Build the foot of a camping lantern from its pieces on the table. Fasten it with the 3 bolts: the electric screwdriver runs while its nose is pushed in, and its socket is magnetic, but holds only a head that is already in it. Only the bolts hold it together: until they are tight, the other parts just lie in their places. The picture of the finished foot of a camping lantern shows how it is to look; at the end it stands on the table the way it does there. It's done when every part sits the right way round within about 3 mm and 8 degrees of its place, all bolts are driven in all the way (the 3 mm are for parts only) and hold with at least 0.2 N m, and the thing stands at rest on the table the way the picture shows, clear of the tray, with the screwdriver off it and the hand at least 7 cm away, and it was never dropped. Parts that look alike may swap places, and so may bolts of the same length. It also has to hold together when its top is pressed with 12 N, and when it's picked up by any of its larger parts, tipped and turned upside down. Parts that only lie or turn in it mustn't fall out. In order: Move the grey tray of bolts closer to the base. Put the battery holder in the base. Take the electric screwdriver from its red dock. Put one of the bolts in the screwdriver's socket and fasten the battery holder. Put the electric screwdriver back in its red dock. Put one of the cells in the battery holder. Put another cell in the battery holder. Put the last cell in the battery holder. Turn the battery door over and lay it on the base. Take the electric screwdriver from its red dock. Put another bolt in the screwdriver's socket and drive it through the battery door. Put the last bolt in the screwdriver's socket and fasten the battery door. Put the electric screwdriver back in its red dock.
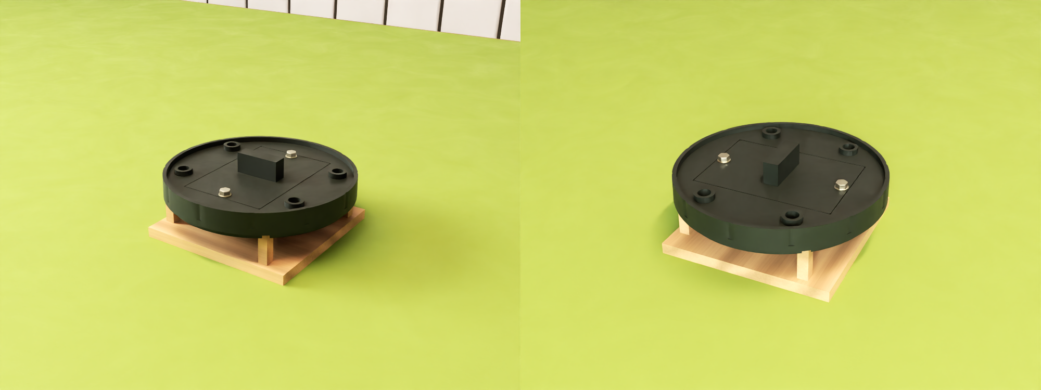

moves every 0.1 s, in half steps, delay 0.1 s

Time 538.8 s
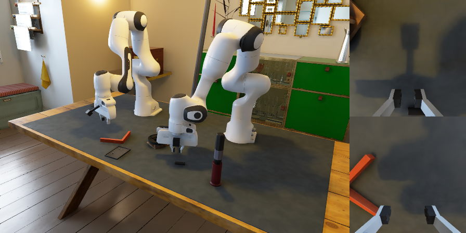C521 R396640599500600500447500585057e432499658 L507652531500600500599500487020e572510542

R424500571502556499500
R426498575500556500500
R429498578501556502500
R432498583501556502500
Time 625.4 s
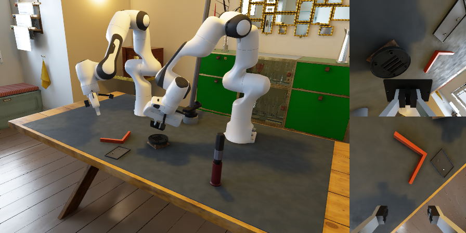C521 R394623578522597487534480408064e436498658 L480629557463590525407466484007e568500569

R434516523517488532500 L505524511491468468500
R446514520515490528500 L503522512488468470500e477504535
R462510515511492521500 L506524510488466470500e474506538
R475506509507494515500 L506524513486466471500
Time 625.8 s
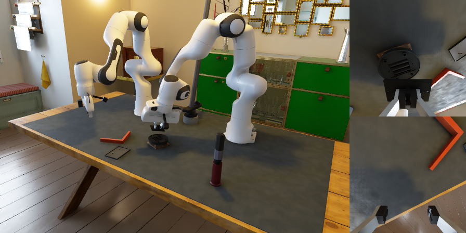C521 R382625583503600498543497410064e435500655 L480634560480597512409486462007e563501576

R486504504504498507500 L506528510485466469500e470512538
L505528511485468472500
L504526507488478481500
L504522502493490493500
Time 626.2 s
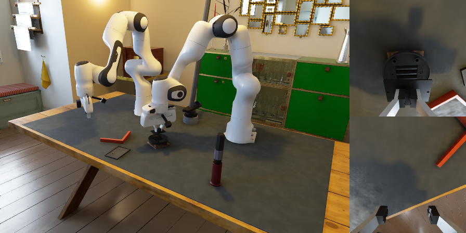C521 R381626583501600500544500410064e435500655 L482640562499600500418499442007e557504582

L504514502
L499504503
hold
hold
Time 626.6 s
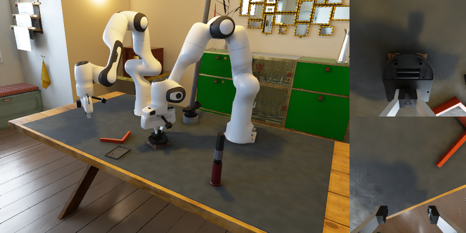C521 R381626583500600500544500410064e435500655 L482641562499600499418498442007e555505583

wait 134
L500510500504498500500
L501522502512500500500
L502528503516500499500
L500524504514500500500
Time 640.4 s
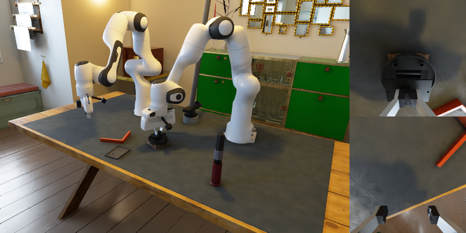C521 R381626583500600500544500410064e435500655 L482645562499600506419503442007e553507580

L501518502509500499500
L501512502504500500500
L498506501
L500506500
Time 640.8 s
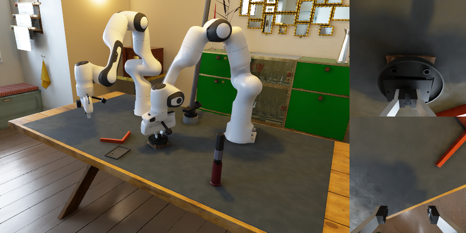C521 R381626583500600500544500410064e435500655 L482648563499599510419505442007e551508579

L501504497
L501502497499500498500
L502500496496500498500
L502502496495500496500
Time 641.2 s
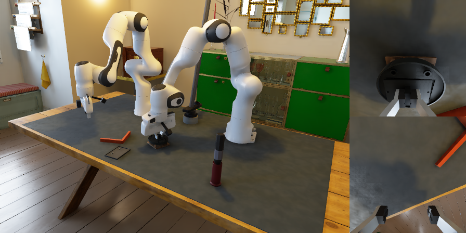C521 R381626583500600500544500410064e435500655 L482648562500600509419505442007e550509579

L501502497495500496500
L501502497492500495500
L501502497492502495500
L499502498
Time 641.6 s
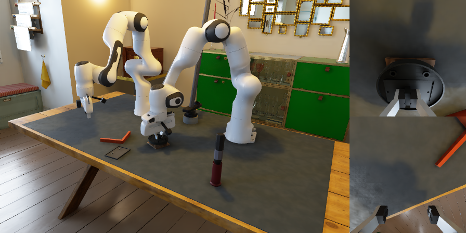C521 R381626583500600500544500410064e435500655 L482649562503600504419505442007e550509581

L498500497497500499500
L496500498
L496502498498500501500
L496502498497500502500
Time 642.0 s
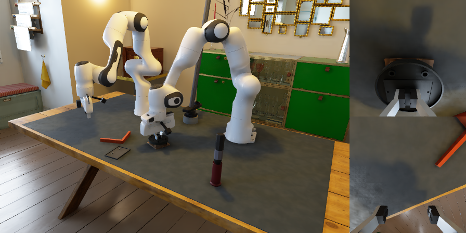C521 R381626583500600500544500410064e435500655 L482649561504600503419505442007e549509581

L498502497496500505500
L499504498496500505500
L500504500498500504500
L498502501498500504500
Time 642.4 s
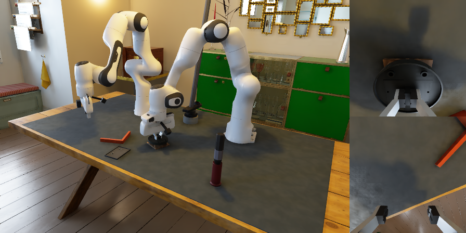C521 R381626583500600500544500410064e435500655 L481649561500600500418501442007e549509582

hold
hold
L500502500
hold
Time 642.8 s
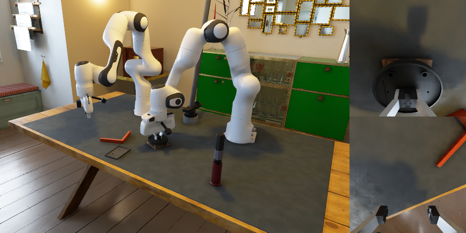C521 R381626583500600500544500410064e435500655 L481649561499600500418499442007e549509582

hold
hold
L500502500500500500514
L500502500500500500513
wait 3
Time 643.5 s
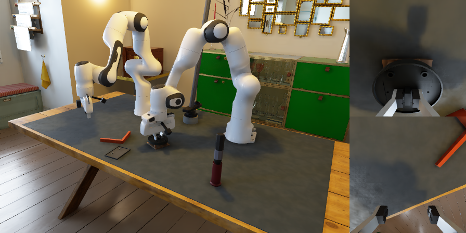C521 R381626583500600500544500410064e435500655 L481649561499600500418499442020e549509582

hold
L500496500
L500486500
L498474501
L498462501
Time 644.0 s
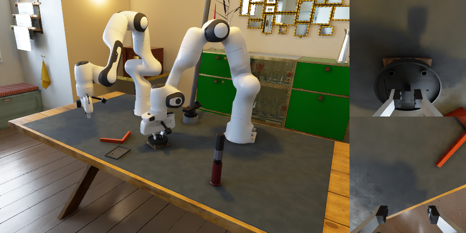C521 R381626583500600500544500410064e435500655 L481646561499600500418499442020e551508582

L498460501
L500470500
L502484499
L502494499
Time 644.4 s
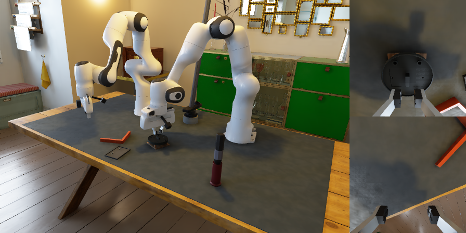C521 R381626583500600500544500410064e435500655 L481640561499600500418499442020e556505582

hold
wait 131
L504494495
L512484485500502500500
L525470468500506500500
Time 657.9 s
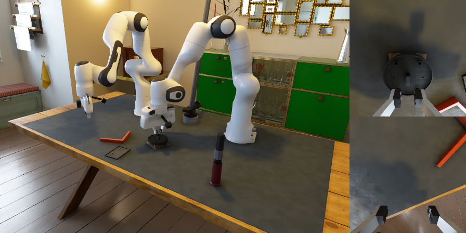C521 R381626583500600500544500410064e435500655 L482639560499600500418499443020e557504582

L538460448500508500500
L548452434500510500500
L552446429500512500500
L554444428499512498500
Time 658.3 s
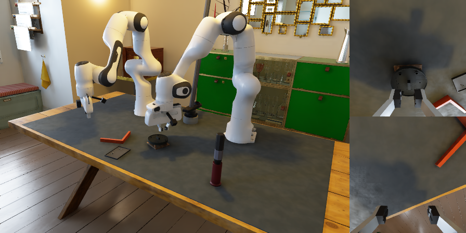C521 R381626583500600500544500410064e435500655 L492629547498600500414499449020e570498578

L557442429499510498500
L555444430501510497500
L552444429502512499500
L551446430500512500500
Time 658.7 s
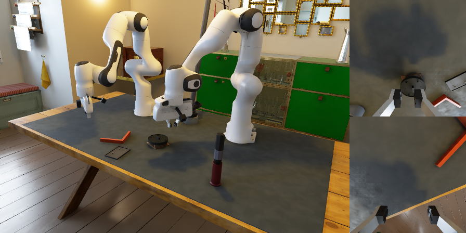C521 R381626583500600500544500410064e435500655 L503617532499600500410499457020e585494576

L551446430499510498500
L551448430499510498500
L550446429499512498505
L551446428500512500500
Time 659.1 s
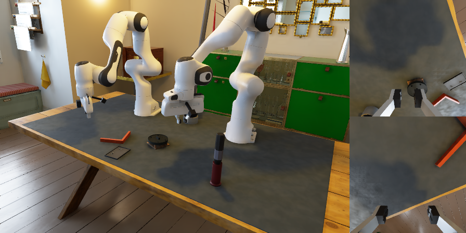C521 R381626583500600500544500410064e435500655 L514606518499600500406499465020e597493576

L553450426500512500500e543502497
L555454425499512498500
L553456422499512498504
L554458421499510498500
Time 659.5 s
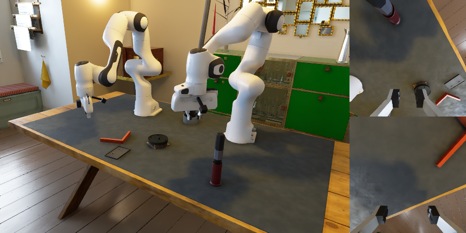C521 R381626583500600500544500410064e435500655 L527595500499600500403499475029e605494576

L557464422500510500511
L560476422500512500500
L560492419499512498512
L553510426499512498500
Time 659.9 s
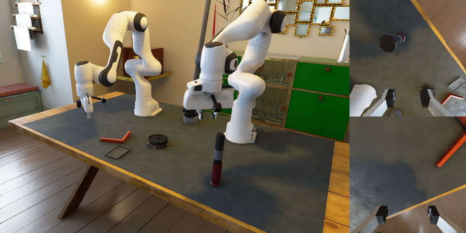C521 R381626583500600500544500410064e435500655 L538591485499600500401499483052e605494574

L545522436499510498504
L537524453499508498500
L525518468
L511510484
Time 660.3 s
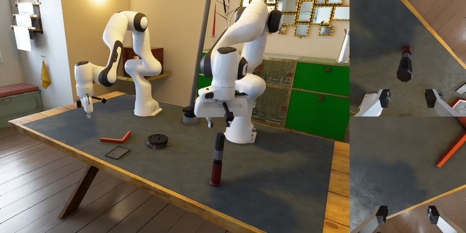C521 R381626583500600500544500410064e435500655 L546595475499600500401499489056e598494570

hold
hold
hold
L500500500
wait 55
L500502500
L500514500
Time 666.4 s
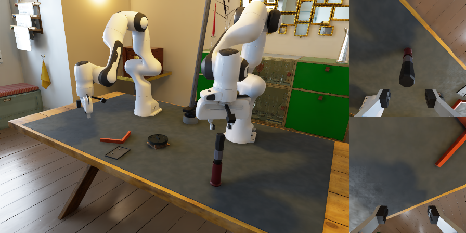C521 R381626583500600500544500410064e435500655 L547595474500600499401500489056e598494570

L501526502
L501540502
L503544501
L501546502
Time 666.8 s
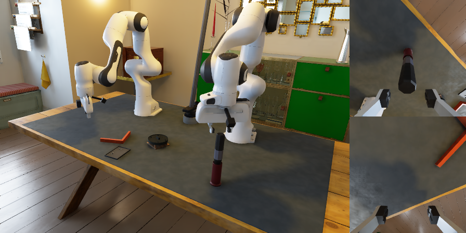C521 R381626583500600500544500410064e435500655 L547603474500600500401500489056e593495568

L500542500
L500534500
L500520500
L500508500
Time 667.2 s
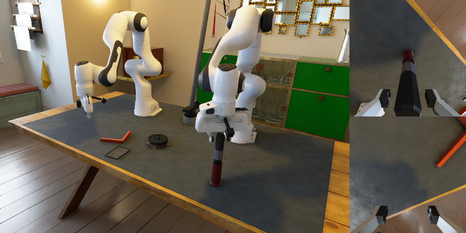C521 R381626583500600500544500410064e435500655 L547609474500600500401500489056e588496566

hold
hold
L500500500500500500460
L500500500500500500460
L500500500500500500460
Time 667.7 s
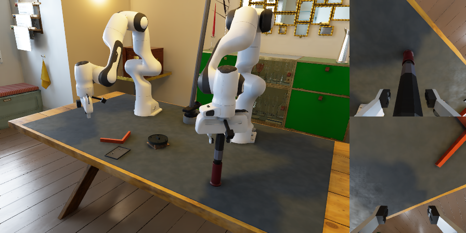C521 R381626583500600500544500410064e435500655 L547610474500600500401500489055e588496566

L499500498500500500460
L499500498500500500465
hold
hold
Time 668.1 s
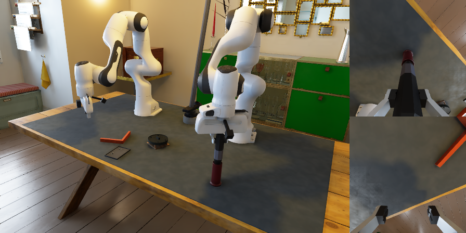C521 R381626583500600500544500410064e435500655 L547610474499600500401499489032e587496566

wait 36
R502500499500500500497
R508502490500498500507
R521506477500494500490
R541512456500488500492
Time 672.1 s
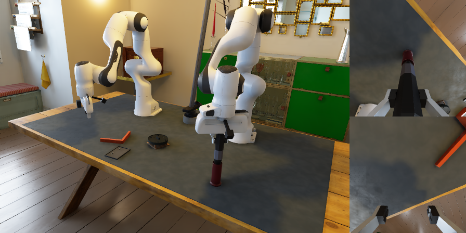C521 R382626582501600500545500411061e435500654 L547610474499600500401499489032e587496566

R558518435500486500484
R568520424500484500500
R570518423500482500491
R572518424500480500500e524522456
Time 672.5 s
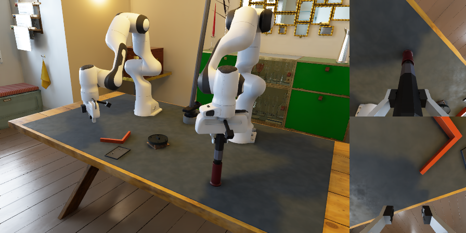C521 R394630568501600500554500416038e438504645 L547610474499600500401499489032e587496566

R571522425500482500492
R571522425498482501500
R567520422498482501492
R568520420498482501500
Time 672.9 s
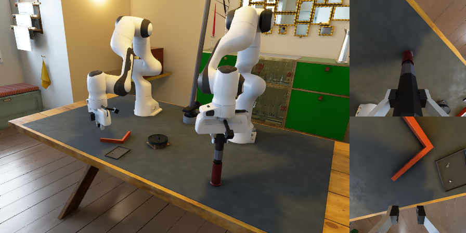C521 R409634552500600501565500424022e443510636 L547610474499600500401499489032e587496566

R565522423500482500493
R563530427499484498500
R554538435497486499500
R537554458498490501500
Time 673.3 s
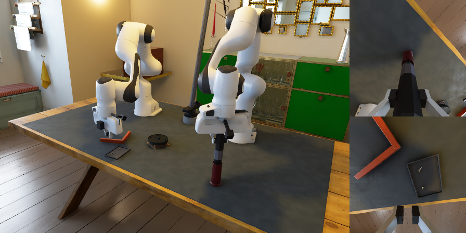C521 R423640536500600501574500433013e446519626 L547610474499600500401499489032e587496566

R518562479498494501500
R504556495
R500536500499500498503
R498516501
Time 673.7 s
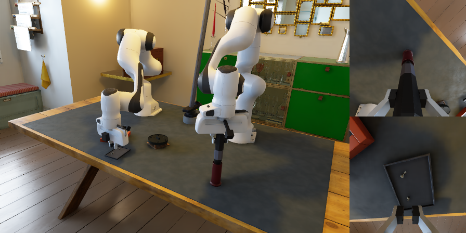C521 R427651532500600501577500436013e446526620 L547610474499600500401499489032e587496566

hold
R498500501498500501496
hold
R500500500
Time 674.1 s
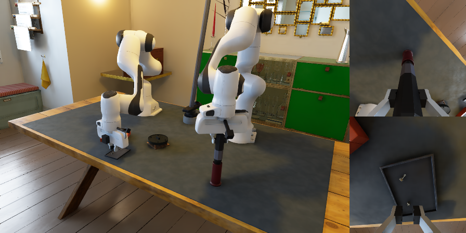C521 R427652532500600500577500436016e446526620 L547610474499600500401499489032e587496566

hold
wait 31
R500504500
R502512499
R502518499
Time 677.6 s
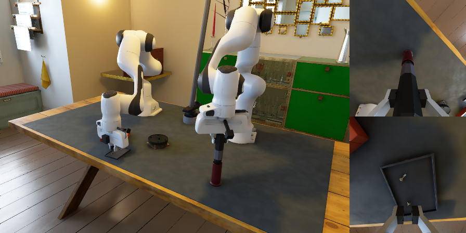C521 R427653532500600500577500436012e446527619 L547610474499600500401499489032e587496566

R502516499
R499512498
hold
hold
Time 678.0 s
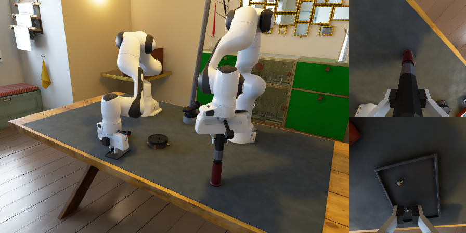C521 R427656532500600500577500436012e446529618 L547610474499600500401499489032e587496566

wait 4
R500502500
R500504500
R501506502
R500504500
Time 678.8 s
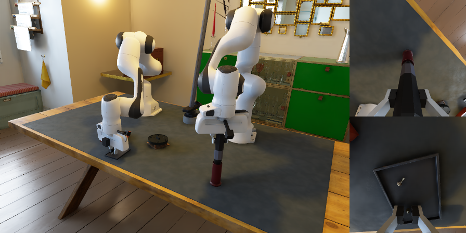C521 R427657532500600500577500436012e446529618 L547610474499600500401499489032e587496566

hold
R500502500
hold
R501504502
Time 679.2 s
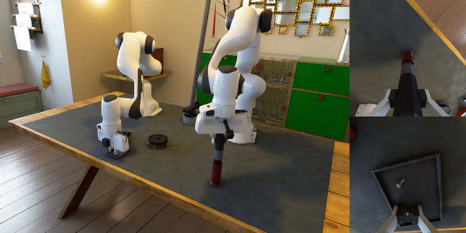C521 R427657532500600500577500436012e446529618 L547610474499600500401499489032e587496566

R500502500500500500488
hold
hold
hold
hold
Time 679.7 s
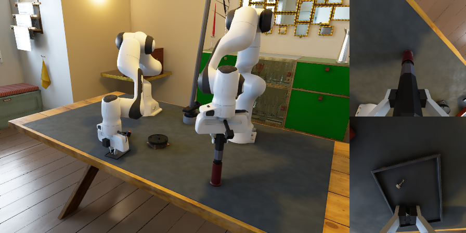C521 R427657532500600500577500436006e446529618 L547610474499600500401499489032e587496566

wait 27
R501490502500498500500
R502480503500492500500
R508482509500476500500
R511496517502462499500
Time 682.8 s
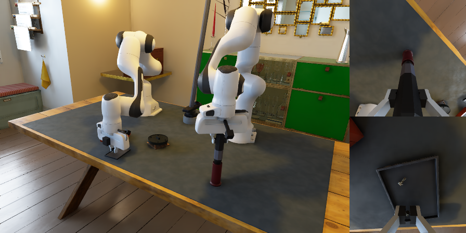C521 R428654533500600500582500442006e446527619 L547610474499600500401499489032e587496566

R510508515502468499500
R504512507500484500500
R500512504
hold
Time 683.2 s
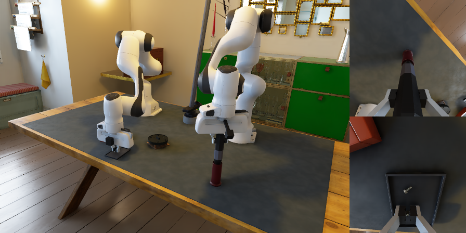C521 R429657536500600501590500455006e445527619 L547610474499600500401499489032e587496566

R499500498
R500502500
R501504502
R501502502500500500514
